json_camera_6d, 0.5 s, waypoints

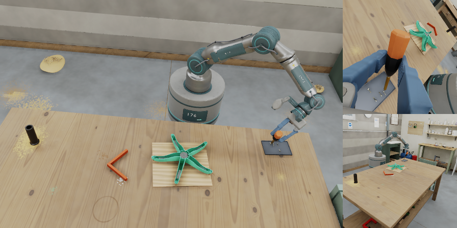R 508 102 1537, -73 67 16, -60 -73 32, 31. Base. Camera 1283, 6 -71 -70
{"arm": {"position": [0.508, 0.102, 1.537], "rotation": [-0.330, -0.133, -0.935, -0.602, -0.733, 0.316], "gripper": 0.031}, "base": [0.000, 0.000, 0.000]}

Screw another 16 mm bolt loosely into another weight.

{"arm": {"position": [0.495, 0.157, 1.528], "rotation": [-0.397, 0.229, -0.889, -0.718, -0.681, 0.145], "gripper": 0.022}, "base": [0.000, 0.000, 0.000]}
